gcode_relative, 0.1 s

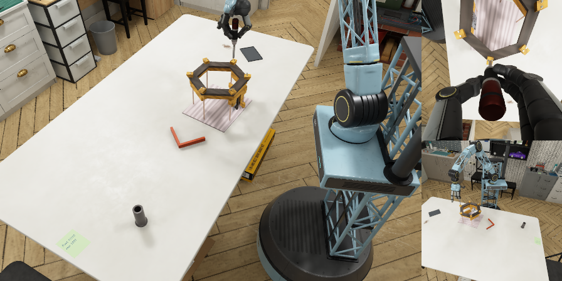R 536 -506 352, 3 0 -100, 96 -28 3, 15, tips 0 -23 174, 30 11 175, 0 15 177, -30 95 176. Base. Camera 464 934 1154, 9 -67 -73, -99 -13 0

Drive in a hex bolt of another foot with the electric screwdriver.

G91 G1 X-0.6 Y0.7 Z-0.3 A-0.3 B-0.1 C0.0 S0.6
